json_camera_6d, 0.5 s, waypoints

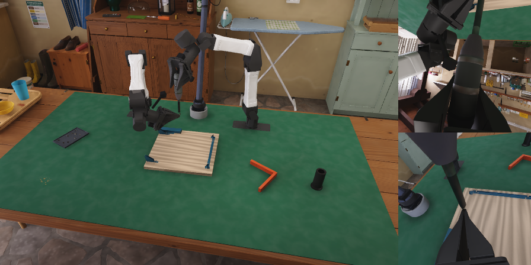R -102 -80 1421, 86 26 44, 23 57 -79, 1. L -105 -199 1316, -51 80 -30, 81 34 -48, 35. Camera 916, 0 -82 -58
{"right": {"position": [-0.102, -0.080, 1.421], "rotation": [0.456, -0.782, -0.426, 0.232, 0.566, -0.791], "gripper": 0.001}, "left": {"position": [-0.105, -0.199, 1.316], "rotation": [0.280, 0.491, 0.825, 0.812, 0.337, -0.476], "gripper": 0.035}}

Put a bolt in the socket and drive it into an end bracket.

{"right": {"position": [-0.102, -0.080, 1.422], "rotation": [0.455, -0.782, -0.425, 0.231, 0.565, -0.792], "gripper": 0.000}, "left": {"position": [-0.105, -0.191, 1.321], "rotation": [0.285, 0.487, 0.826, 0.814, 0.332, -0.477], "gripper": 0.025}}
